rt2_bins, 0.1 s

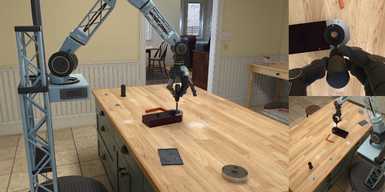R 706 -112 944, 4 3 -100, 100 -5 4, 17, tips 0 -23 175, 30 11 177, 0 18 178, -30 95 176. Camera -14 -1526 1362, 32 91 -26, 94 -33 0

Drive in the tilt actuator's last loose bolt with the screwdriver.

0 128 128 127 128 128 128 252 128 128 128 128 128 128 128 128 128 128 128 128
